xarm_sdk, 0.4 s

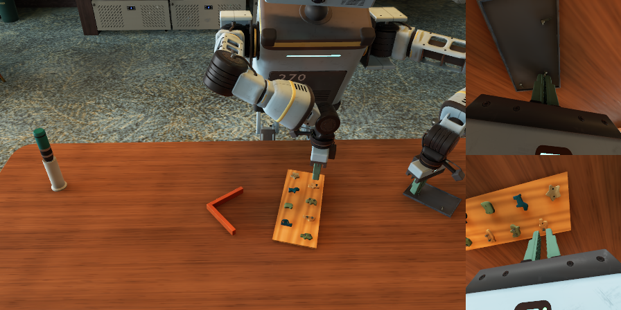R 420 -2 63, 0 0 -100, -97 26 0, 12. L 448 315 16, -7 -4 -100, 44 -90 0, 2. Base. Camera 1353 -278 893, -78 1 -63, 2 100 0
right.set_servo_cartesian([420.4, -1.8, 63.0, -180.0, 0.3, -104.9])
right.set_gripper_position(96)
left.set_servo_cartesian([448.3, 314.9, 15.8, -179.9, 4.7, 25.9])
left.set_gripper_position(18)
base.move(0.0, 0.0, 0.0)

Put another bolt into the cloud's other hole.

right.set_servo_cartesian([423.2, -4.1, 65.7, -180.3, 1.7, -104.1])
left.set_servo_cartesian([449.2, 313.9, 27.9, -180.2, 4.9, 25.3])
left.set_gripper_position(0)
